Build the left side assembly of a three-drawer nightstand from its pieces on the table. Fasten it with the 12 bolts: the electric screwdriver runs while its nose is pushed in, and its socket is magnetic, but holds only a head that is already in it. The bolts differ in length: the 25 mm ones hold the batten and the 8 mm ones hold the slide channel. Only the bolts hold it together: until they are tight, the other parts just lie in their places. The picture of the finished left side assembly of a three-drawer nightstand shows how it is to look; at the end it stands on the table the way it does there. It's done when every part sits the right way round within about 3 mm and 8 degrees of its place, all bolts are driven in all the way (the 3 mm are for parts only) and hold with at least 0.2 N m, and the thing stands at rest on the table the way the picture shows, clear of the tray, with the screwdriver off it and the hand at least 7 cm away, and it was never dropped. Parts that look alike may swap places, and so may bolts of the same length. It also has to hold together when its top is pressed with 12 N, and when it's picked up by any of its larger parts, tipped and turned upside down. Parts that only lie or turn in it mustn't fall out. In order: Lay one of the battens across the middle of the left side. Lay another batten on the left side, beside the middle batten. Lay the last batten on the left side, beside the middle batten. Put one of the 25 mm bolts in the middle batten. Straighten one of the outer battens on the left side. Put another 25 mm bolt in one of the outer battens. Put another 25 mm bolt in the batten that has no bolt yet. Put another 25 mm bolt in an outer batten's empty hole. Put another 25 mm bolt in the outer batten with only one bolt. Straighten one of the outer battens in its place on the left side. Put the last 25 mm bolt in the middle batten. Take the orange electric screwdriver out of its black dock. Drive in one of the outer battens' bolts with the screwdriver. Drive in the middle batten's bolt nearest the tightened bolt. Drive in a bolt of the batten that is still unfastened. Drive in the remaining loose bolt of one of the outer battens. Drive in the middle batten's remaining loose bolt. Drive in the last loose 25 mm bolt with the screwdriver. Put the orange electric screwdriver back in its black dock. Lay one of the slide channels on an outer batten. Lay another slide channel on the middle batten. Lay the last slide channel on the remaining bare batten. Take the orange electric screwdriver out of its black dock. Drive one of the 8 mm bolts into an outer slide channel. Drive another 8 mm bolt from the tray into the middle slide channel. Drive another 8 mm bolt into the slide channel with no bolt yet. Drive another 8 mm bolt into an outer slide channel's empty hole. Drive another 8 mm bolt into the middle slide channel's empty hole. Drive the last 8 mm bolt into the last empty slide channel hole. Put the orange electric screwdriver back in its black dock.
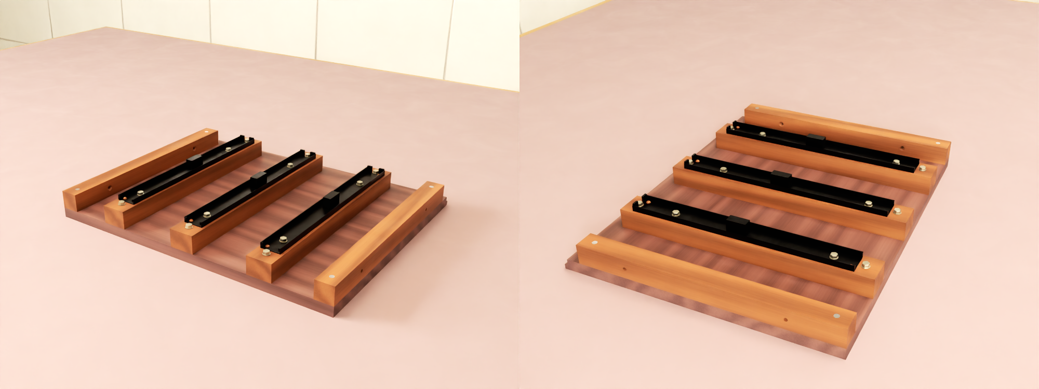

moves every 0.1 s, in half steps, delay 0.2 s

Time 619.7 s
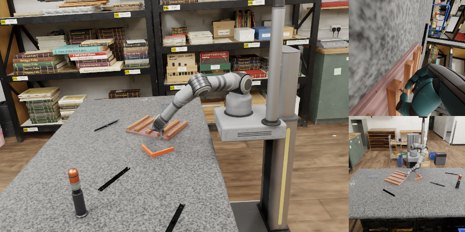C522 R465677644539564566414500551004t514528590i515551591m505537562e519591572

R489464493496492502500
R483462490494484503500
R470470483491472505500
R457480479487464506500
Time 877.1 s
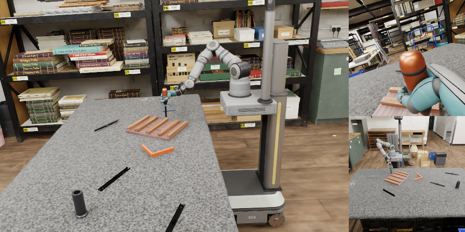C522 R469648694453545424414497552000t513531601i517538604m503535601e559579754

R500500500
hold
hold
hold
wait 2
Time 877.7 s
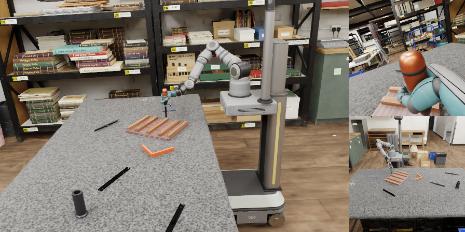C522 R469648693453545424414497552000t513531601i517538604m503535601e559579754

R500502502
R500506502
R500508502
R500510500
R500510500
hold
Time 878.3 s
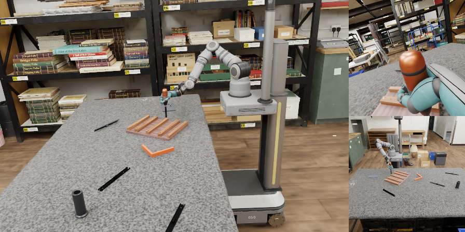C522 R469649694453545424414497552000t513531601i517538604m503535601e559579754

hold
hold
hold
R498504500
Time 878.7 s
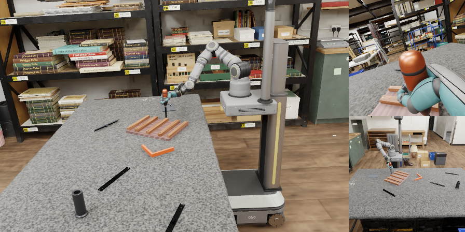C522 R469649694453546425414497552000t514531601i517538604m503535601e558580754

R498506500
hold
R500506500
hold
R500506500
hold
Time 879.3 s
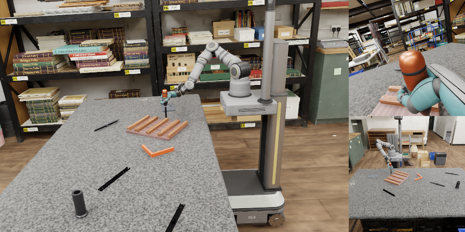C522 R469650694453546425414497552000t514531601i517538604m503535601e558580754

hold
R500506500
hold
hold
